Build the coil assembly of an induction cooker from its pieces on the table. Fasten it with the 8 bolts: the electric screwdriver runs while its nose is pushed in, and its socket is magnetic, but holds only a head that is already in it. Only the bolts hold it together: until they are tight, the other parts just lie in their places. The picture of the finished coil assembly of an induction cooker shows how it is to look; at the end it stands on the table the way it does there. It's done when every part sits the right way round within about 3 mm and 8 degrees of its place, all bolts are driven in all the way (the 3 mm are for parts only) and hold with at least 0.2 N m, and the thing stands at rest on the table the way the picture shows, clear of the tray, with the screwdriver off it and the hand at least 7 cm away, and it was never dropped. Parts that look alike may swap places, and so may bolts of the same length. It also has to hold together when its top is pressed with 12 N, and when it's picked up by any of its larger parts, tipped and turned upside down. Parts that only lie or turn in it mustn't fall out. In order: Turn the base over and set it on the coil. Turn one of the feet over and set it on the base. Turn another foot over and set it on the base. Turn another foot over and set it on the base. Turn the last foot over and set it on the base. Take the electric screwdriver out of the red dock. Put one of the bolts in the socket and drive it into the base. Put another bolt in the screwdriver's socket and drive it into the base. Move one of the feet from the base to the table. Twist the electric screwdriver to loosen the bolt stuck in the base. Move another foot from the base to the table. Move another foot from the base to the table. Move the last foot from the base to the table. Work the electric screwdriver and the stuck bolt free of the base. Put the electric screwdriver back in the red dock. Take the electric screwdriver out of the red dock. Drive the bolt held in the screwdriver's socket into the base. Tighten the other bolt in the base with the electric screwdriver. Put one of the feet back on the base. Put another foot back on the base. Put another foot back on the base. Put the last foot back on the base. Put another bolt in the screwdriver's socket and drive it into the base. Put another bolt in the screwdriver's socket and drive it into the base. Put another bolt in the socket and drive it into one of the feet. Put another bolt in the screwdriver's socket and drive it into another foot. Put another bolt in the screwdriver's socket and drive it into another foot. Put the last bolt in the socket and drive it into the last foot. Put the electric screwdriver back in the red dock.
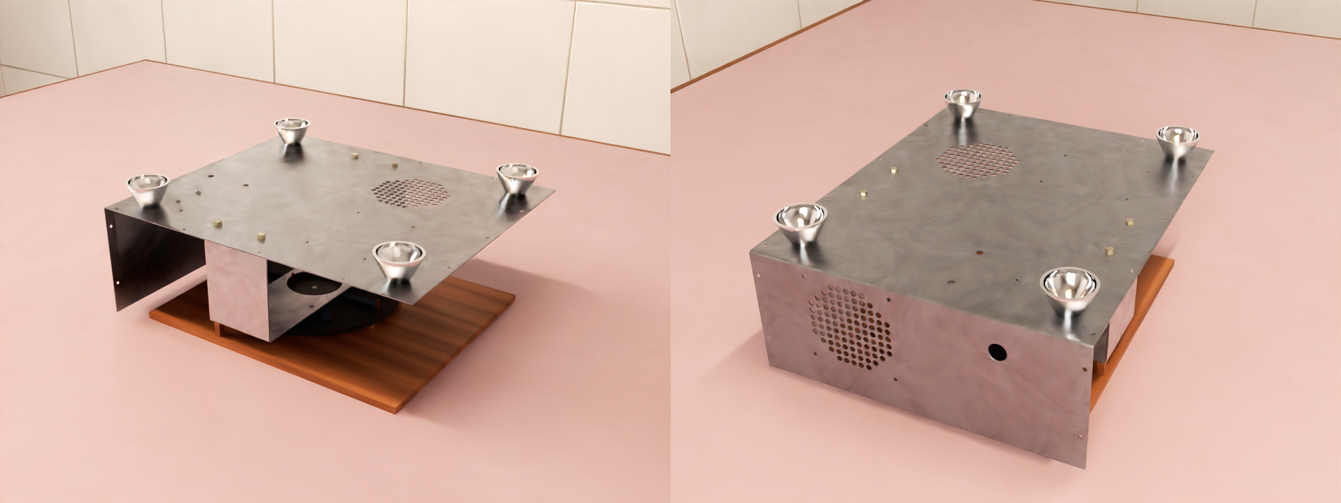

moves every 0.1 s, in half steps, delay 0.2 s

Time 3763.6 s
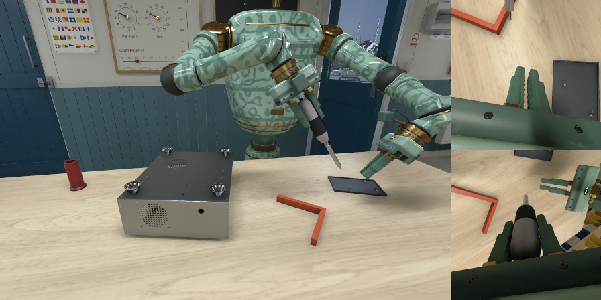C521 R552530380548586486587455519032e462504416 L597570380444583507539520590007e646510445

R408478455507500524500 L522512513480528486500
R410478451507500524500 L520512514483528487500
R410478451507500524500 L519510512483528487500
R407478453505502525500 L521510511483530487500
R410474454505502525500 L520510514485532486500
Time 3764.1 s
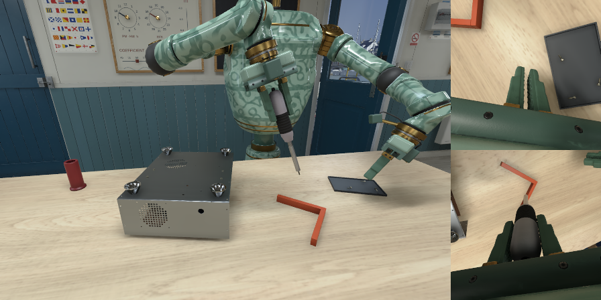C521 R529526368530595492594472518032e455489414 L602574383456589505562527573007e650511448

R413474452507500524500 L520510514486530485500
R415474451507500524500 L522510513486530485500
R414474454504500523500 L522512513487530487500
R425480464505500520500 L522512513489532486500
R442494474505500516500 L522510513491532485500
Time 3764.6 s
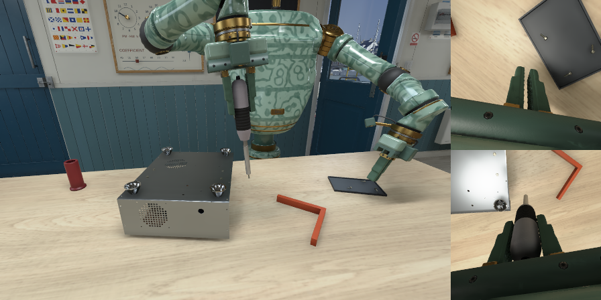C521 R506520354508600498598492516032e455475412 L608577387470595503584525547007e653511450

R465508484502500511500 L521508511491532485500
R487518494 L521510511491532485500
R497516499 L520510514492532486500
L520508514494532485500
L520508514494532485500
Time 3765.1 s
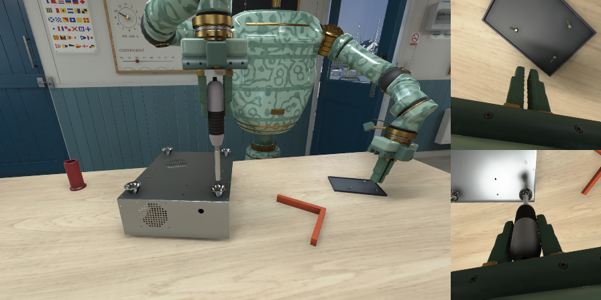C521 R497522350500600500599500516032e457473411 L614580390486599502598514514007e655511452

L520510514495532484500
L519518512496530486500
L515522510497526488500
L511526507499518491500
L505528504500508496500
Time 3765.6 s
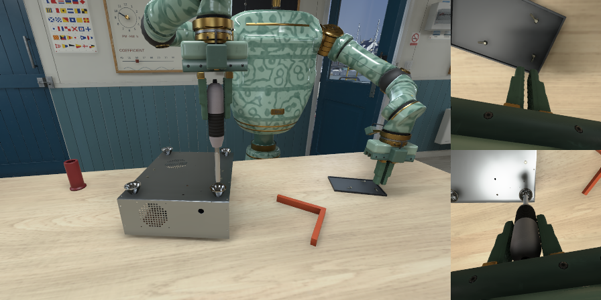C521 R497522350500600500599500516032e457474411 L619585393499600500599501485007e655512453

L499520503
hold
hold
hold
hold
hold
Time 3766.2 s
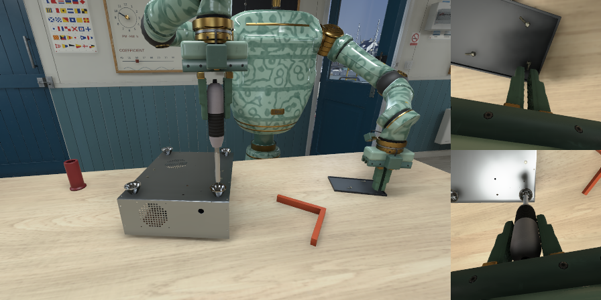C521 R497522350500600500599500516032e457474411 L619589393500600500599500484007e654514453

hold
hold
hold
hold
hold
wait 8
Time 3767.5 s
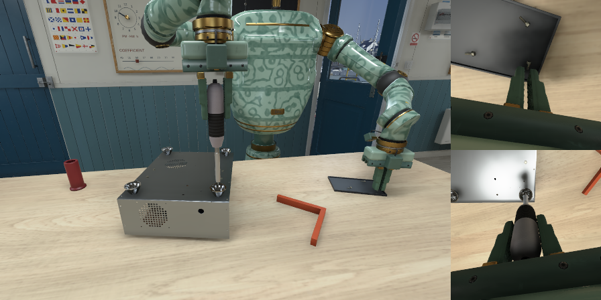C521 R497522350500600500599500516032e457474411 L619589393500600500599500484007e654514453

hold
hold
hold
hold
hold
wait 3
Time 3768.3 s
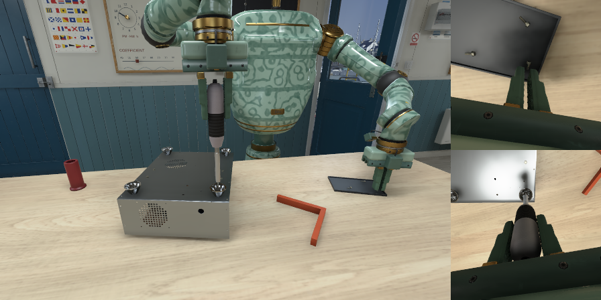C521 R497522350500600500599500516032e457474411 L619589393500600500599500484007e654514453

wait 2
R498500501
R498504501
R500508500
R501508502
R501508502
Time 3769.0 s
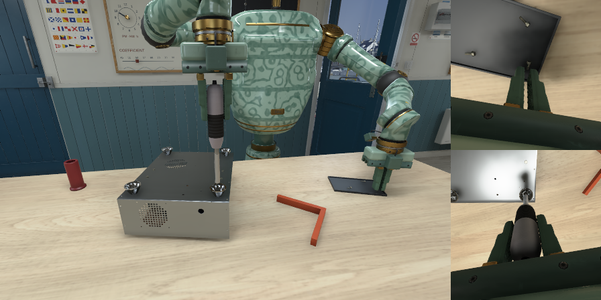C521 R497524350500600500599500516032e457474411 L619589393500600500599500484007e654514453

R499508503
R499508503
R500504500
R500500500
R501500502
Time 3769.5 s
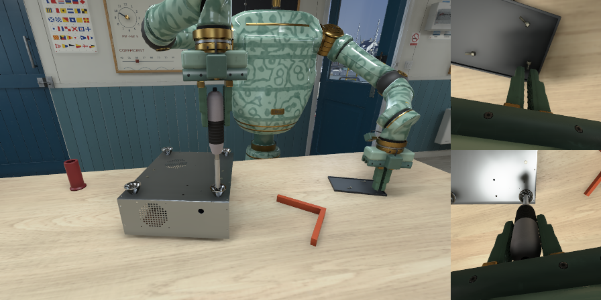C521 R497526350500600500599500516032e457476411 L619589393500600500599500484007e654514453

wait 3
R499498503
hold
hold
R501498502
R501500502
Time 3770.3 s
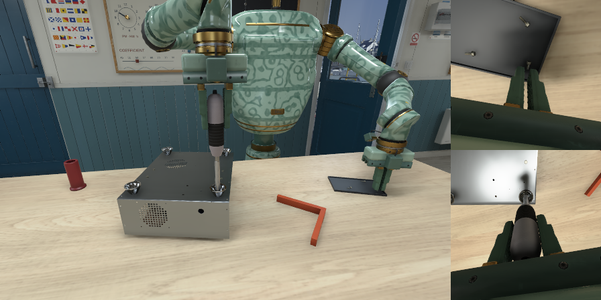C521 R497527350500600500599500516032e457476411 L619589393500600500599500484007e654514453

hold
R498500501
hold
R501500502
R501500502
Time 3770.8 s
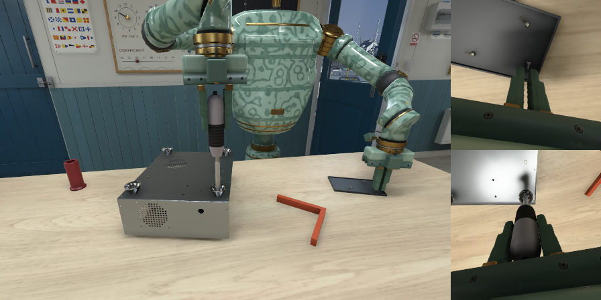C521 R497528350500600500599500516032e457476411 L619589393500600500599500484007e654514453

R501500502
R501500502
R501500502
R498500501
hold
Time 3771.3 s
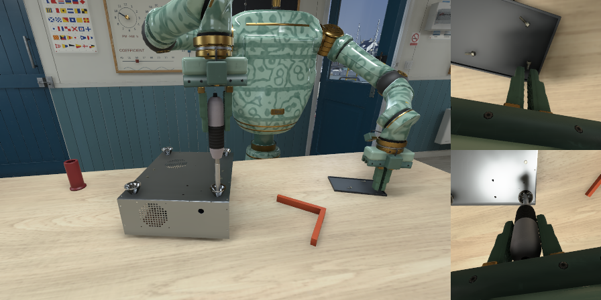C521 R497529350500600500599500516032e457477411 L619589393500600500599500484007e654514453

hold
hold
R501498502
hold
hold
hold
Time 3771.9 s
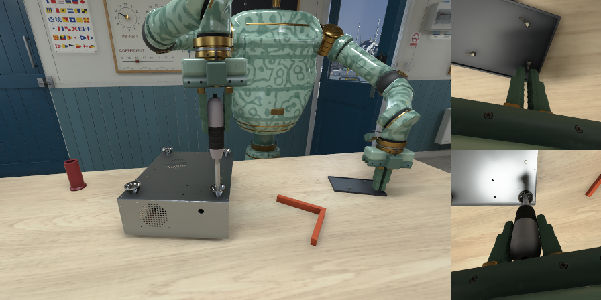C521 R497529350500600500599500516032e457477411 L619589393500600500599500484007e654514453

R498502501
R498506501
R500508500
R500508500 L500500500
hold
R498508501
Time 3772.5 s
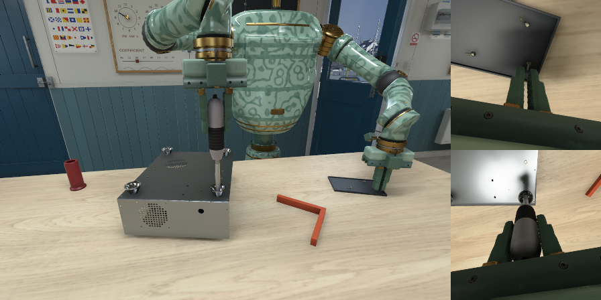C521 R497529350500600500599500516032e457477411 L619589393500600500599500484007e654514453

hold
R498510501
hold
hold
hold
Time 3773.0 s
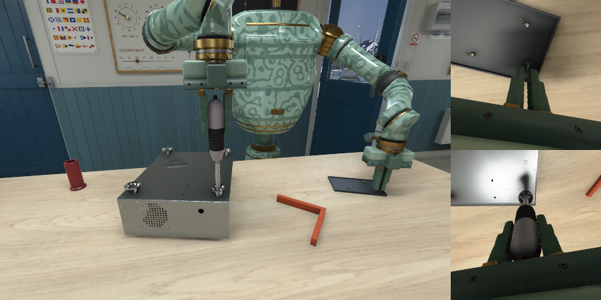C521 R497530350500600500599500516032e457478411 L619589393500600500599500484007e654514453

R500510500
hold
hold
R498508501
hold
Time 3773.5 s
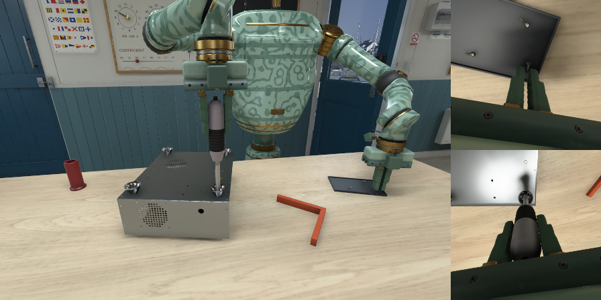C521 R497530350500600500599500516032e457478411 L619589394500600500599500484007e654514453

hold
hold
Re497486499
R498510501
hold
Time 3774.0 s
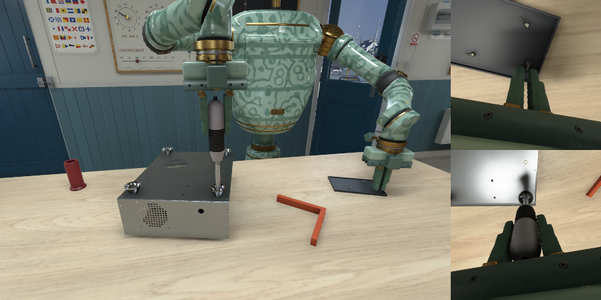C521 R497530350500600500599500516032e457476411 L619589393500600500599500484007e654514453

hold
R500510500
hold
L500500500500502500500
R498510501 L500500500500504500500
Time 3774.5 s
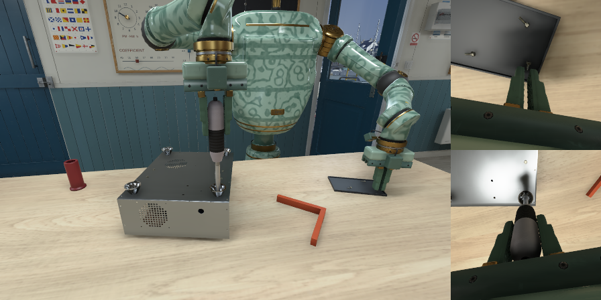C521 R497530350500600500599500516032e457476411 L620588394500600500599500484007e654514453

L500502500500508500500
L500504500500512500500
R500510500 L499506498498512501500
L499508498498508501500
L500510500
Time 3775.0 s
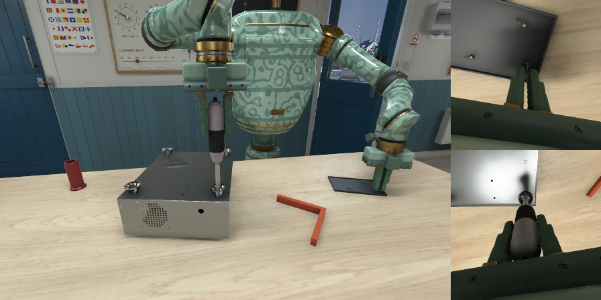C521 R497530350500600500599500516032e457476411 L620589393500600500597500476007e654515454

R498510501 L500510500
L500508500
hold
R500512500
hold
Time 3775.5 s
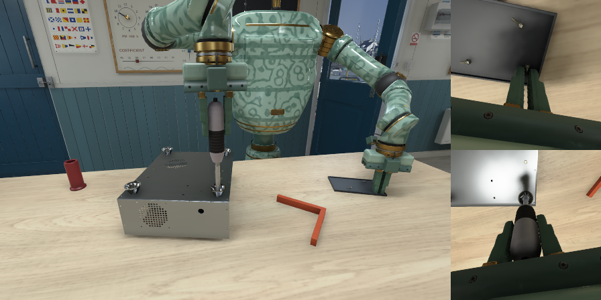C521 R497531350500600499599500516032e457476411 L620591393500600499597500474007e653515454

hold
R498510501 Le495506503
hold
L500502500500500500497
R500512500
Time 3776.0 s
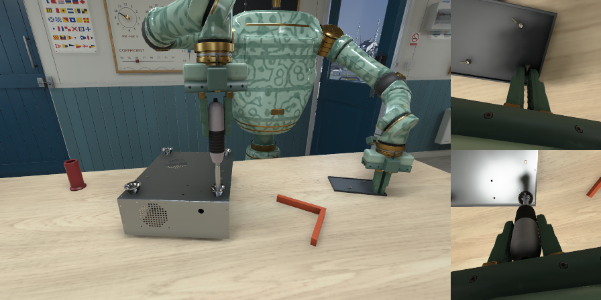C521 R497531350500600499599500516032e457476411 L620591393500600499597500474007e653516454

hold
hold
R498510501
hold
hold
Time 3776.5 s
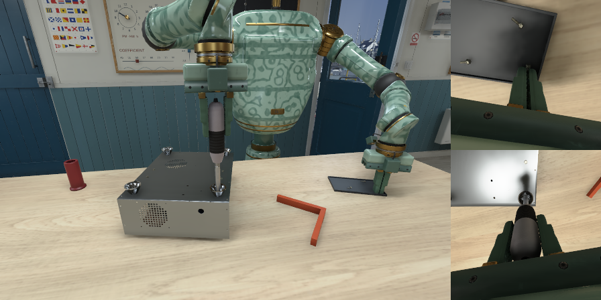C521 R497531350500600499599500516032e457476411 L620591393500600499597500475002e653516454

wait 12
R498502501 L500494500
R498490501 L500482500
R498472501 L500466500
R499454503 L501456502
R502448503 L500460504
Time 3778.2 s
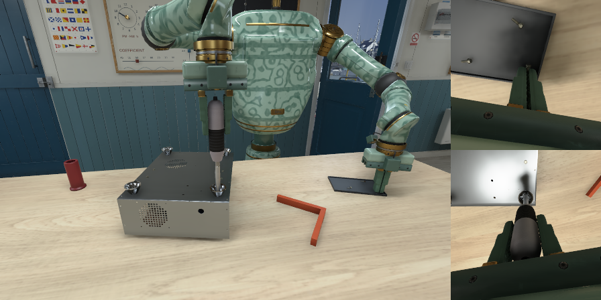C521 R497530350500600500599500516032e457474411 L620589393500600499597500475002e655514454

R502462503 L499470503
R500480500 L500484500
hold
hold
hold
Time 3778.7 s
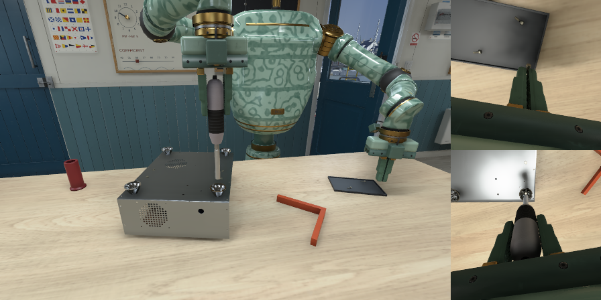C521 R497520350500600500599500516032e457470411 L620581393500600499597500475002e657512454

hold
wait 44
L497498499501496502500
L492496495502488503500
L488494491503480505500
L483490487503474505500
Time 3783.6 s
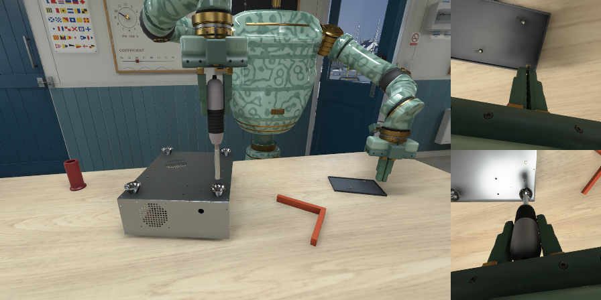C521 R497520350500600500599500516032e457470411 L619581393498600501598502481002e656512454

L479486485502468508500
R499494503 L479484485505466509500
R503484505499500498500 L479486485505466509500
R510480508497500495500 L479486485505466509500
R526490517496498489500 L479482485507466508500
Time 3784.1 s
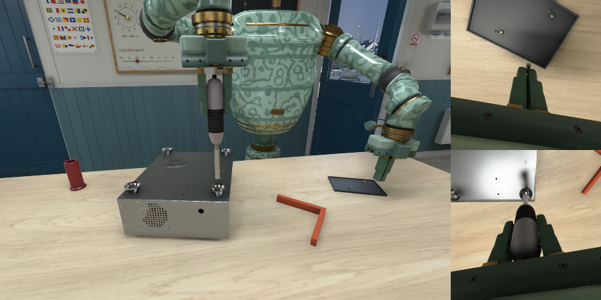C521 R498519350501600499599499516032e456469411 L613577388490599503599510512002e652511450

R543504525495494480500 L477478486507466508500
R557516533490494471500 L477480486507466508500
R564520541488494468500 L476482484509466507500
R565518543488492468500 L476480484509466507500
R565518543488492465500 L478480483509466507500
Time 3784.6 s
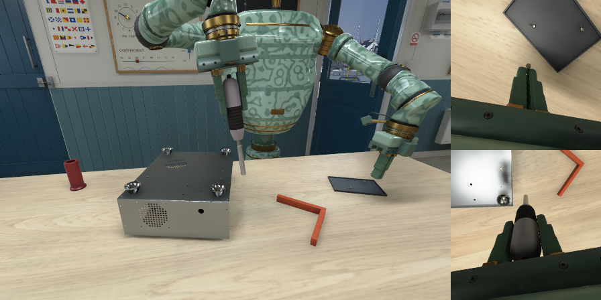C521 R510521358521597492596481521032e449477415 L607573384482598506590514541002e648509445

R568522543488492465500 L477480481509466507500
R568524543487494466500 L476480484510466506500
R570522542485494467500 L476482484510466506500
R572522543485494467500 L478482483510466506500
R572520543484494465500 L479480485513468506500
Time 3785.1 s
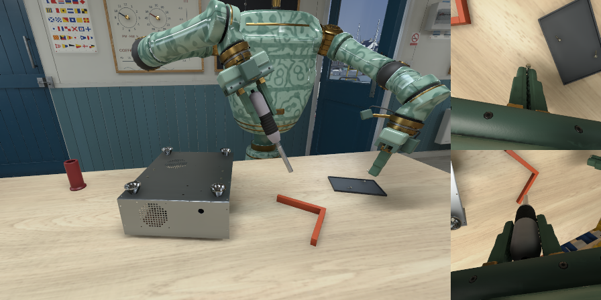C521 R530528370553583482583454532032e443491422 L600567378474596508568513572002e643506440

R572518546484494465500 L479480485513468506500
R567518546485494467500 L477480486512468504500
R565516543483494468500 L477480486512468504500
R559514537485496472500 L480482486512470504500
R550512526489498478500 L484486489512474504500
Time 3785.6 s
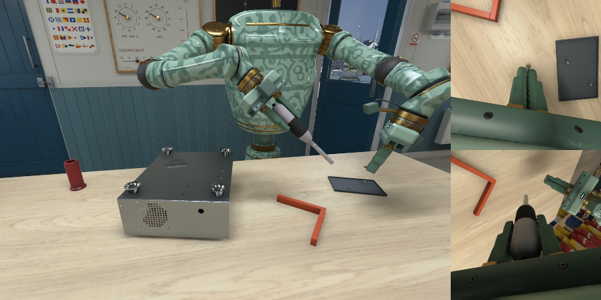C521 R547533381575562475566438543032e443506430 L595563374467594510545506589002e637503436

R539514511 L489490493508482502500
R527512502498498497500 L492492495503490501500
R514506501
hold
L500498500500500500500
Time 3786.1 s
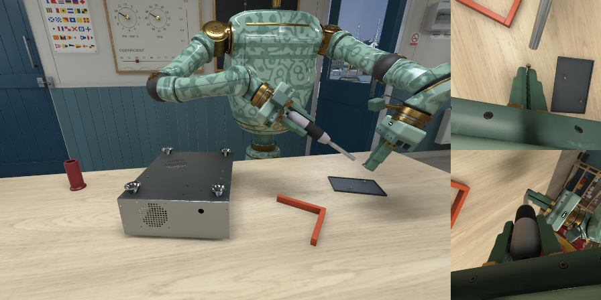C521 R556537383581553474559434547032e448513431 L592560372463592511531501595002e635501434

hold
hold
R501498502499500498500
hold
hold
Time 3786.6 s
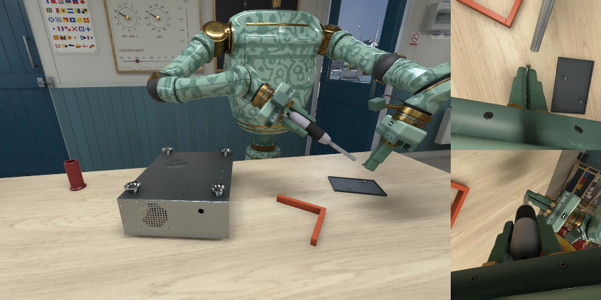C521 R556537384581553474558434547032e448513431 L592560372463592511531501595002e634501434

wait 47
R502500499
R510504497
R515506494
R515506494
R511504498
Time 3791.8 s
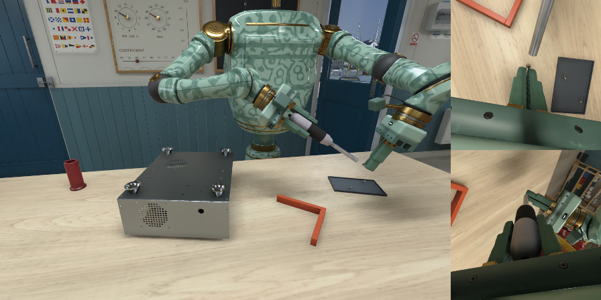C521 R559538382581553474558434547032e450514430 L592560372463592511531501595002e634501434

R507500500
R504500500
R504500500 L501498502
R503500501
R503500501
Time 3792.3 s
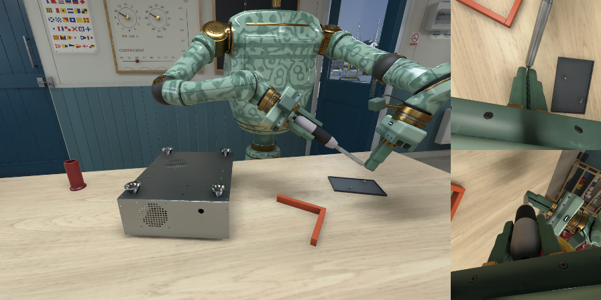C521 R561539382581553474558434547032e452516430 L592560372463592511531501595002e634501434

R503500501
R502500499
R502500499
hold
L497496502
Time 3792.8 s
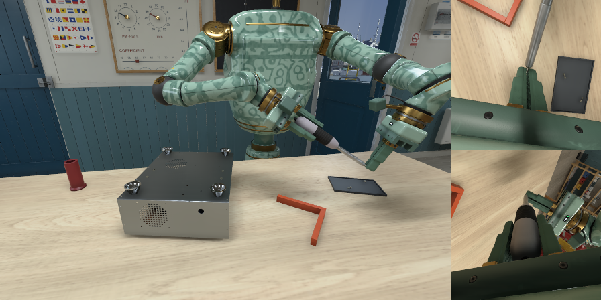C521 R561540382581552474558434547032e452516429 L592560372464593511531501595002e635501434

hold
L497496502501500502500
R503500501
hold
Re515532517
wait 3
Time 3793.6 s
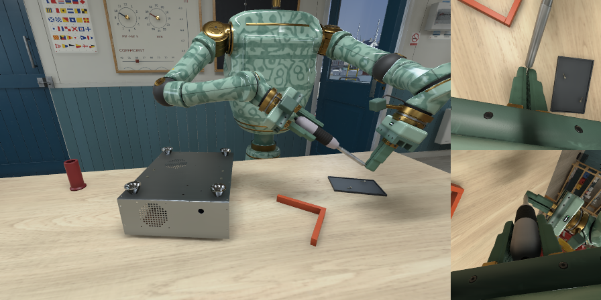C521 R561540382581553474558434547032e454520431 L592560372463592511531500595002e635501434

hold
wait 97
L498498501500500500508
hold
hold
hold
